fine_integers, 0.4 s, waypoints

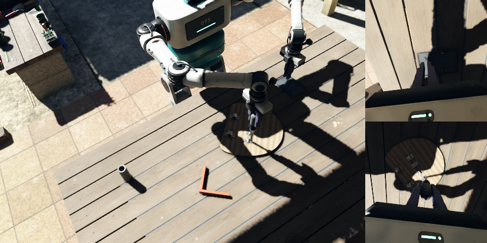R 562 -38 183, -1 0 -100, 100 0 -1, 31. L 357 362 38, 0 -4 -100, 100 1 0, 10. Base. Camera 1113 -584 1287, -54 21 -81, 51 85 -12
56213,-3752,18305,-22208,-22125,14,3125,35663,36235,3805,21912,22092,-399,959,0,0,0

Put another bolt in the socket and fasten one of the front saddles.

56329,-3791,18267,-22209,-22118,11,2179,35660,36218,3821,21930,22053,-405,980,-11,-4,-4
